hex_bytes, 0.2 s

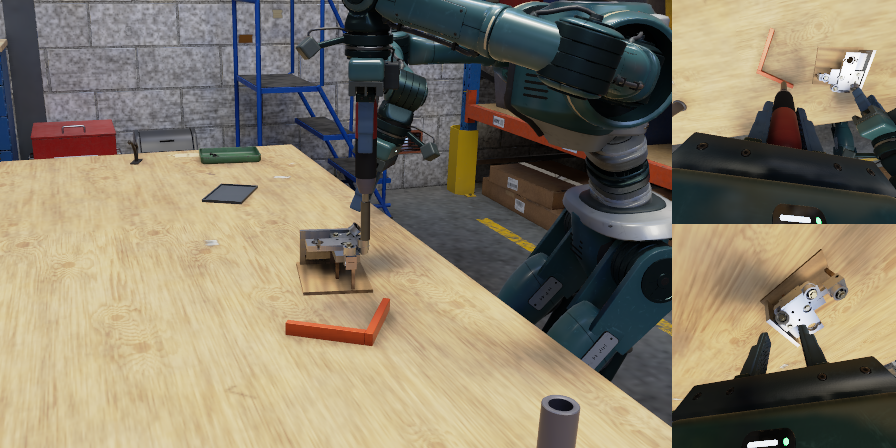R 49 377 1293, -34 94 0, -28 -9 -96, 40. L 46 225 1078, 0 100 0, 7 -1 100, 31. Base. Camera 1267, 0 31 95, 100 -1 0

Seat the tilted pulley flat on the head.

86480485E847725744A2E8067D98058118107DCFF7800800800
